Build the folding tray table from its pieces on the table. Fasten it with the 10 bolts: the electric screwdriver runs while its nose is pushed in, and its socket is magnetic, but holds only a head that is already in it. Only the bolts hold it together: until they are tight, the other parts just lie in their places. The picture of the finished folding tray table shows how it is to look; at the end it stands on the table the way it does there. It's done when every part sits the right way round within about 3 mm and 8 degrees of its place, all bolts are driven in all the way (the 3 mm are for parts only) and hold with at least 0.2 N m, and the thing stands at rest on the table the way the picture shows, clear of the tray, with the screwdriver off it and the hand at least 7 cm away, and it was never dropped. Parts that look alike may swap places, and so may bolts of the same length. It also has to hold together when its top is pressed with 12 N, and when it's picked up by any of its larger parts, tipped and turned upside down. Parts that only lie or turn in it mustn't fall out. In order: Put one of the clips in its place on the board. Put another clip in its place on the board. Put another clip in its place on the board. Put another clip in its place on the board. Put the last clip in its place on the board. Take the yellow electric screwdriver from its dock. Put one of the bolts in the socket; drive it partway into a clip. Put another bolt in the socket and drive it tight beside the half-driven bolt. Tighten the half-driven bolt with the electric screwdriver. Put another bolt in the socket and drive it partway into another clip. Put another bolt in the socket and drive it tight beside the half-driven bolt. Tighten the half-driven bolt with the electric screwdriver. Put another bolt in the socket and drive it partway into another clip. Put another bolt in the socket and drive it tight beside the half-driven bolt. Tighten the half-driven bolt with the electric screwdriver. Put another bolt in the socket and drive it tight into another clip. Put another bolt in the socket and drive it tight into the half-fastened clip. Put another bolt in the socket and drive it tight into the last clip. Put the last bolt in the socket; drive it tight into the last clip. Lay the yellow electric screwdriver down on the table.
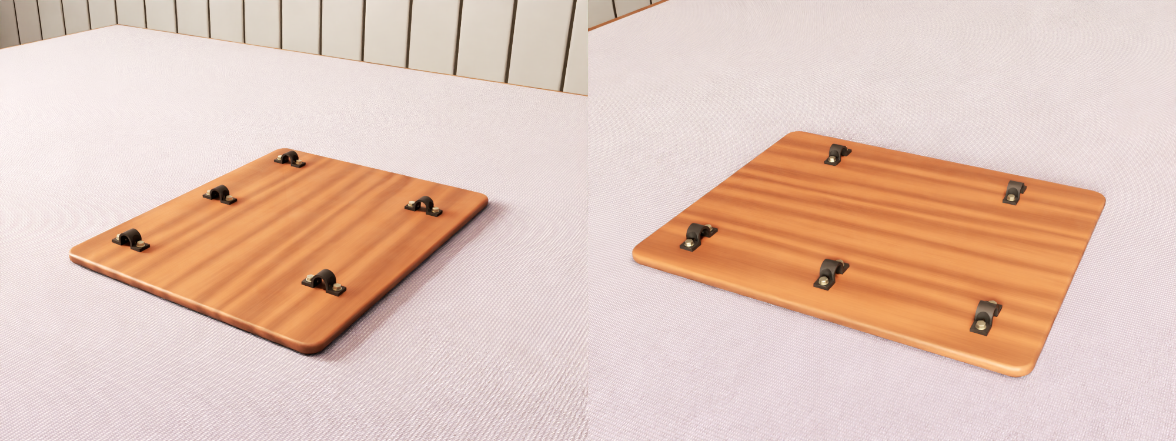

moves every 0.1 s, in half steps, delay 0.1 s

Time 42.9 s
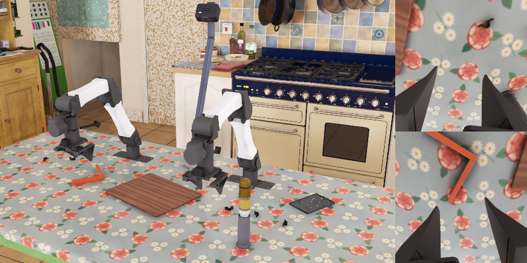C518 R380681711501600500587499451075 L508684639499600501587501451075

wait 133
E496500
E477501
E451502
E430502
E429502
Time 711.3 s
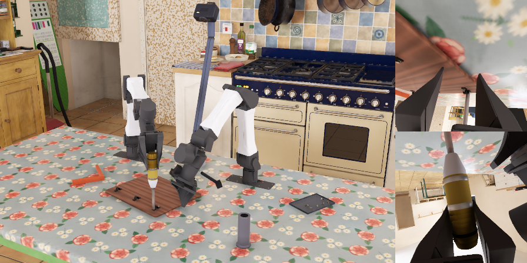C518 R461659646522541412597497523036 L481704658448585499507503400055

hold
hold
hold
hold
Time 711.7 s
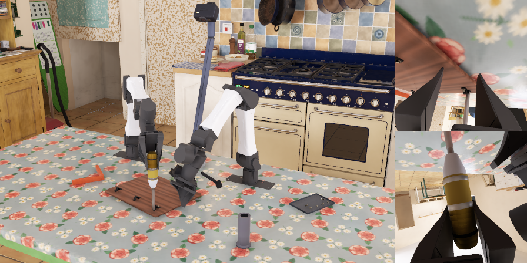C518 R461659646522541412597497523036 L481704658448585499507503400055

R479690569
hold
R480688571
hold
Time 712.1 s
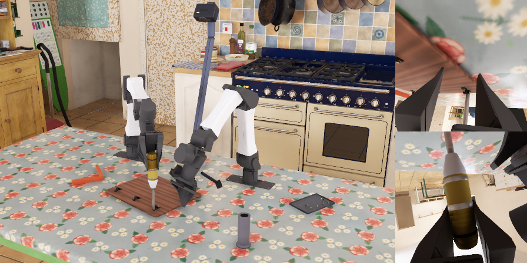C518 R461659646522541412597497523036 L481704658448585499507503400055

hold
R480690571
R480690571564500519500
R478688570
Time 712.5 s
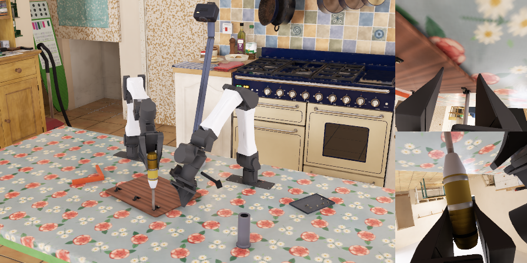C518 R461659646522541412597497523036 L481704658448585499507503400055

R478688570
hold
hold
hold
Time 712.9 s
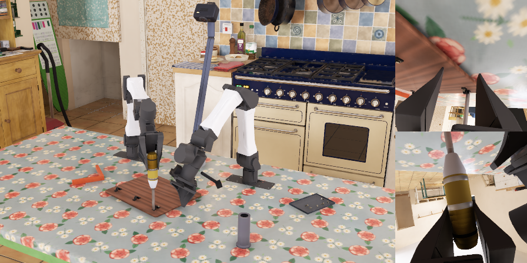C518 R461659646522541412597497523036 L481704658448585499507503400055

hold
hold
R483660555553500516500
R490620535536500512500
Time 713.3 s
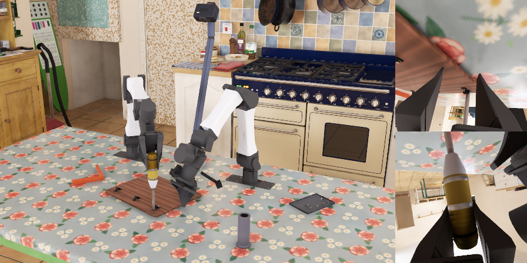C518 R460659646522541411597497523036 L481704658448585499507503400055

R499560514516500505500
R502492492495500498500
R506450483481500495500
R511420478472500491500
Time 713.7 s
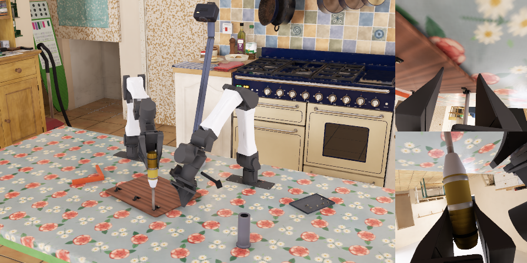C518 R460657646522539411597497523036 L481704658448585499507503400055

R514380476463500487500
R515338473454500484500
R519318480452498484500
R522308490452494484500
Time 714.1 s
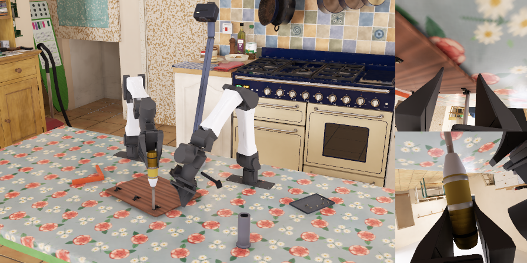C518 R460654646522538410597497523036 L481704658448585499507503400055

R524340502460492486500
R524386514469490490500
R524418518475490493500
R522440519481492495500
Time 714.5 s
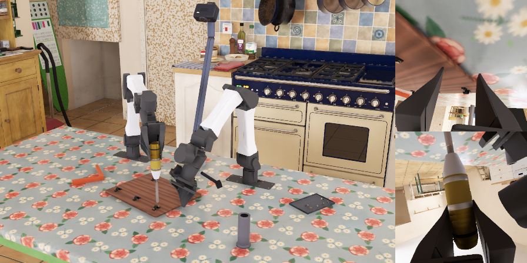C518 R464648647527534410596497527036 L481704658448585499507503400055

R518442511481494495500
R514434504
hold
hold
